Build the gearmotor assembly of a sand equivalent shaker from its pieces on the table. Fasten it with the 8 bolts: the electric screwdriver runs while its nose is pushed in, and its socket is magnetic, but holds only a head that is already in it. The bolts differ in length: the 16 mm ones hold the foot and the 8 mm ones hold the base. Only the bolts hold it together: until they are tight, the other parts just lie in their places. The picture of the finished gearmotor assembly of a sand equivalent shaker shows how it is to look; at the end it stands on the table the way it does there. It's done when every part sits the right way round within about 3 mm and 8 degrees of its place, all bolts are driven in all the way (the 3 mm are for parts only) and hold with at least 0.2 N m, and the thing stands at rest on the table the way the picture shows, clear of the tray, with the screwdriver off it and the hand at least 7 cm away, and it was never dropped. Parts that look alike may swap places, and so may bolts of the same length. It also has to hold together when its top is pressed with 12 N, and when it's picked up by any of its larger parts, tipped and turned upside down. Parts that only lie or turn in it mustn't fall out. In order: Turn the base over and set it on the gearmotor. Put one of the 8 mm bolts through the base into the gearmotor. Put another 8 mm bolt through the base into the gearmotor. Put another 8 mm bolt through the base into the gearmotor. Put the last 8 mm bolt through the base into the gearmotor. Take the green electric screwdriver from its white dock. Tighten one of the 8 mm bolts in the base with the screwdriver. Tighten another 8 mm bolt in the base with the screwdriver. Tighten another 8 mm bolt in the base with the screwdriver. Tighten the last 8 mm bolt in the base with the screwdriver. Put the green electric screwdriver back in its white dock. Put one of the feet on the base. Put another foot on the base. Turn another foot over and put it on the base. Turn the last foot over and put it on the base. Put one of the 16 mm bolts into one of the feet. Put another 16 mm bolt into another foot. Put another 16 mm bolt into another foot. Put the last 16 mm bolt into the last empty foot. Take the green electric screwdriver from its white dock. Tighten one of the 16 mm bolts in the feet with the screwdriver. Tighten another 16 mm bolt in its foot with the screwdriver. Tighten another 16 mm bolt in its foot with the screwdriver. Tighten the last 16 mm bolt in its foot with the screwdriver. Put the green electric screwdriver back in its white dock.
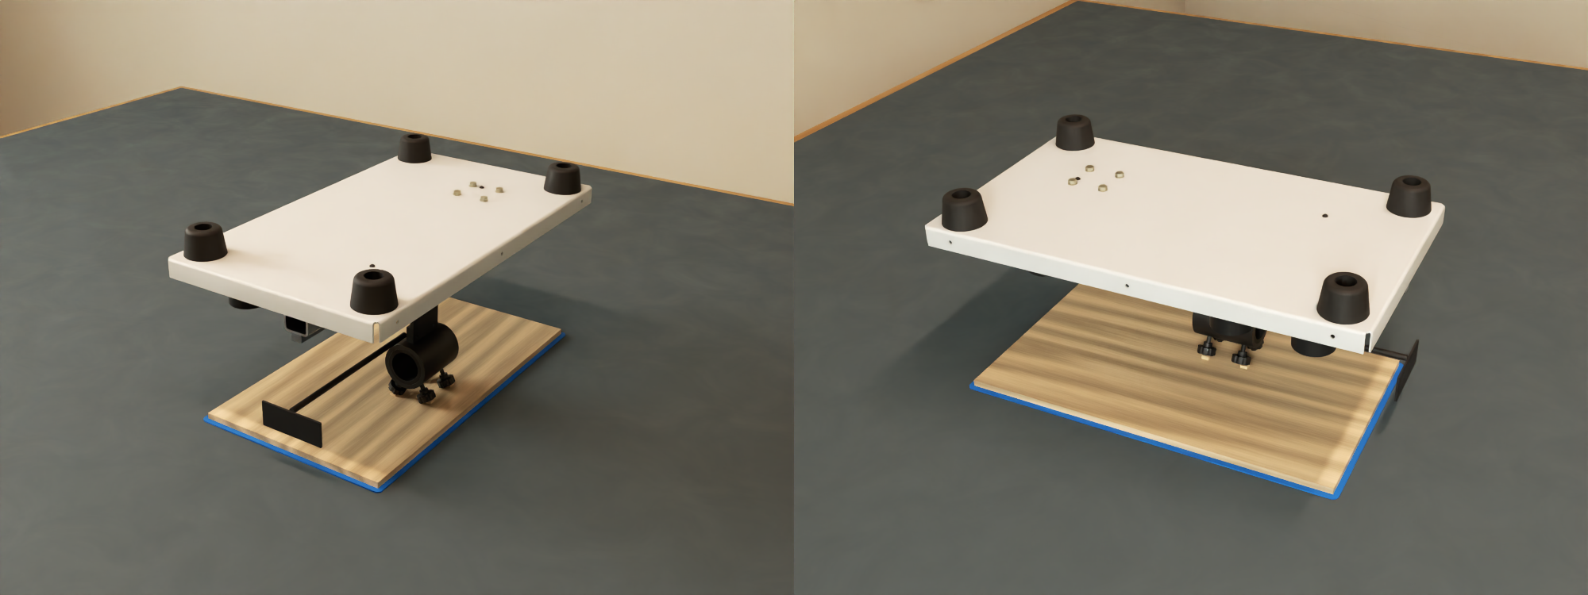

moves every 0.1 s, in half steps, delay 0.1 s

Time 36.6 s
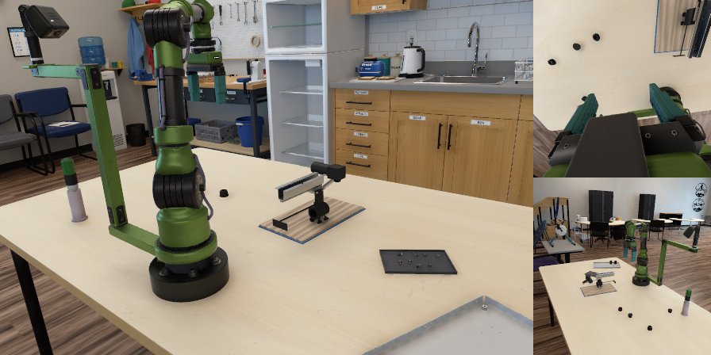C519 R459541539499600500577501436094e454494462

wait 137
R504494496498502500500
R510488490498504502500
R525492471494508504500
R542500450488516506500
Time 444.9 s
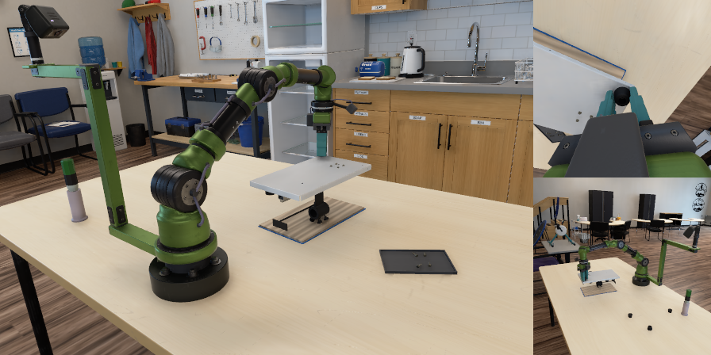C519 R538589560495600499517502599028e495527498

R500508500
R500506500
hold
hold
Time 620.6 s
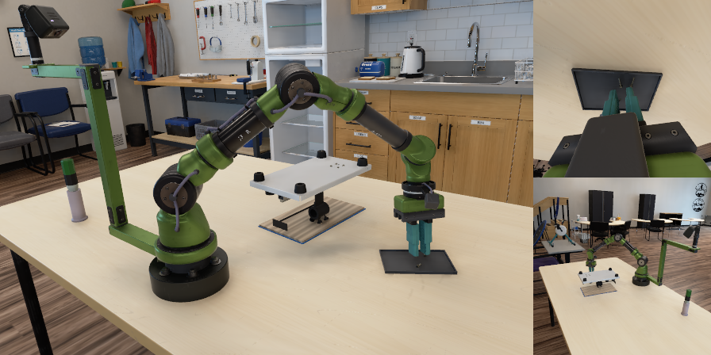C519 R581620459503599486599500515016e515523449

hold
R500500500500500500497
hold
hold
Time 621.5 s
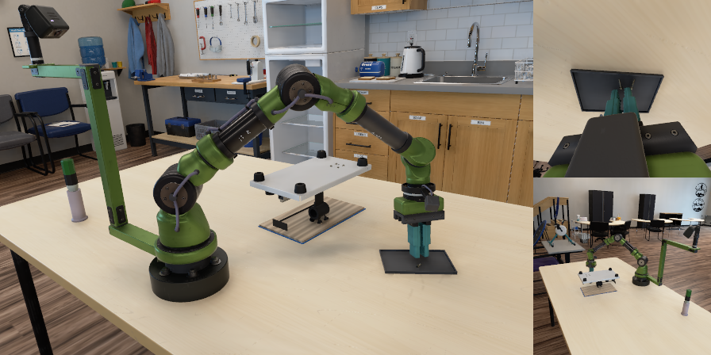C519 R581622459502599486599500516010e515524450

R500508500
R500506500
R500506500500500498497
hold
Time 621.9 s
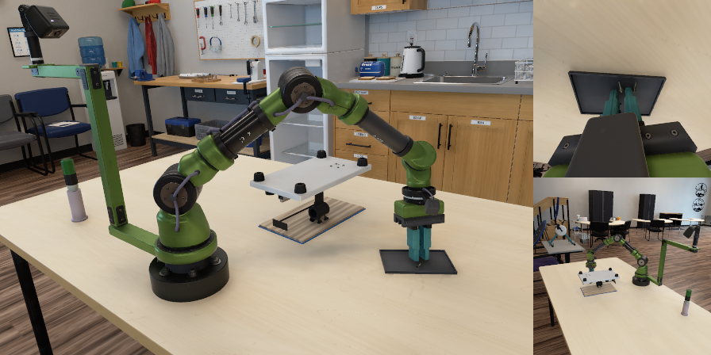C519 R581623459502599486599500516013e516524450

hold
R500502500500500500497
hold
R500502500500500500497
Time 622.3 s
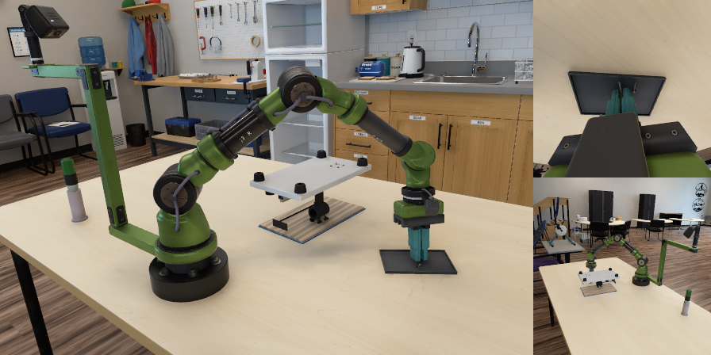C519 R581623459502599486599500516006e516524450

hold
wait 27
R500492500
R500480500502502502500
R494462508506516506500
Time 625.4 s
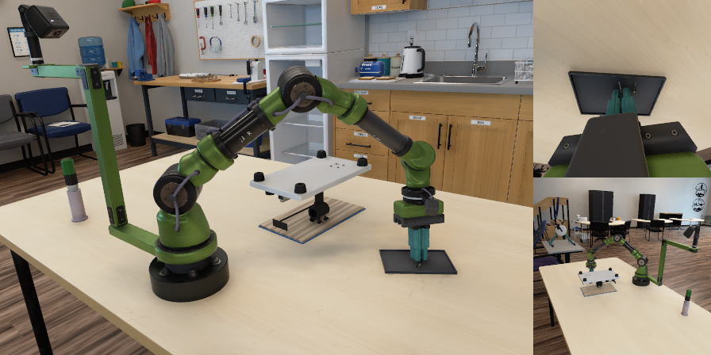C519 R581622459502599486599500516006e515524449

R489450518508532510500
R485452529511542516500
R483458531513546520500
R483466533513548522500
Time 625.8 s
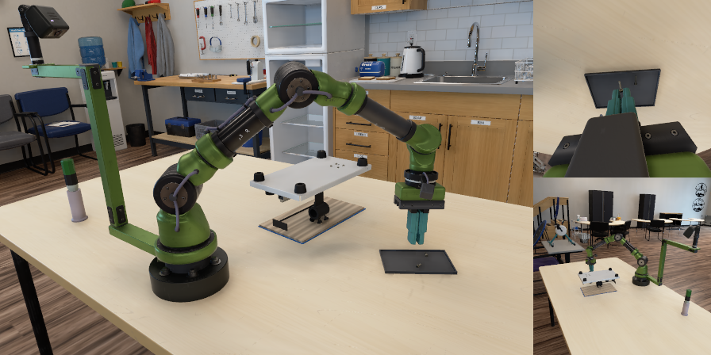C519 R579612463491599494599509491006e515523450

R483470535511550522500
R481472535509550524500
R481472535507548524500
R481472535505546526500
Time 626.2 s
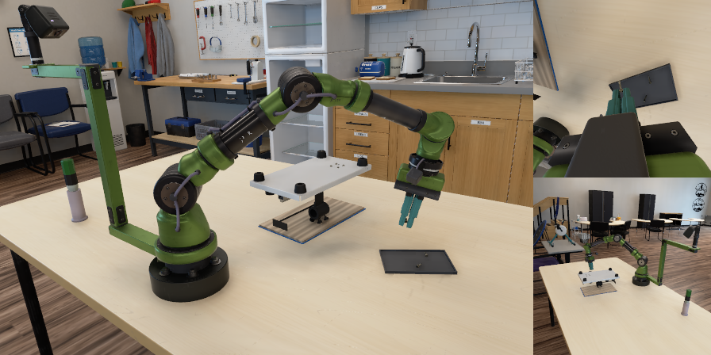C519 R575605470474596509586527457006e517526451

R481472537505546528500
R481470539505546530500
R481470539503546530500
R481470541503544530500
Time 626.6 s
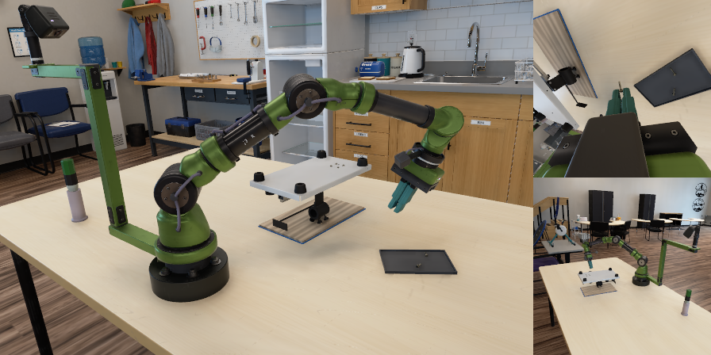C519 R571599478460588524558545432006e519529452

R479470541503542532500
R480468543503542534500
R482466545503542536500
R484466547503540536500
